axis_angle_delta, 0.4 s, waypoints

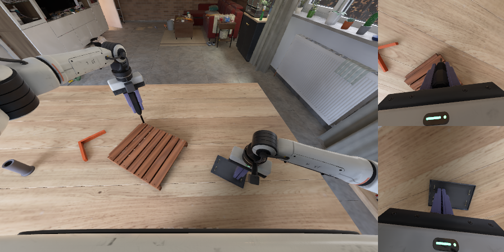R 337 -211 18, 0 0 -100, 49 87 0, 2. L 623 257 150, -1 -1 -100, 57 -82 0, 29. Base. Head 0 50. Camera 147 0 580, 64 0 -77, 0 -100 0

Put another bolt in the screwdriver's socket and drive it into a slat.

right position: 0.0 1.0 6.0; rotation: -0.77 -0.56 0.30 0.3; gripper: 0.0
left position: 0.0 0.0 -0.6; rotation: 0.99 -0.08 -0.10 0.3; gripper: 0.0
base: 0.0 0.0 0.0
